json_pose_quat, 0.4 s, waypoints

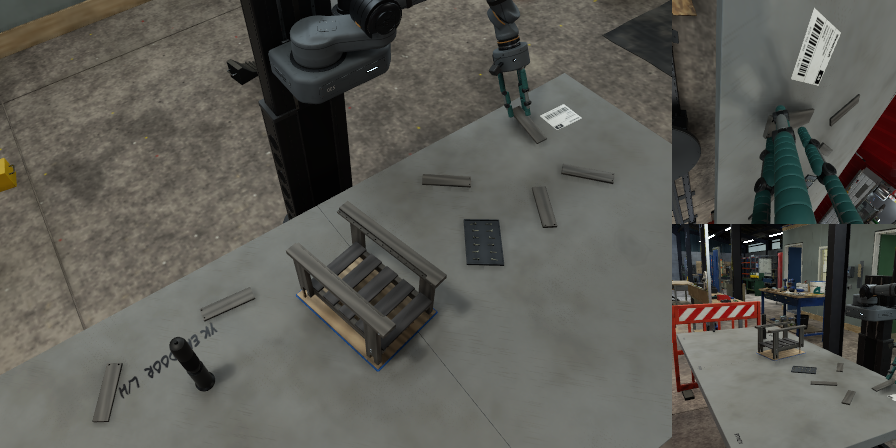R 322 545 47, 50 -4 -86, 48 84 25, 46. Base. Camera 1178 -549 1242, -54 26 -80, 52 85 -8
{"arm": {"position": [0.322, 0.545, 0.047], "rotation": [0.256, 0.278, 0.924, 0.057], "gripper": 0.046}, "base": [0.000, 0.000, 0.000]}

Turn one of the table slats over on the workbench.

{"arm": {"position": [0.321, 0.545, 0.025], "rotation": [0.144, 0.284, 0.947, 0.032], "gripper": 0.042}}
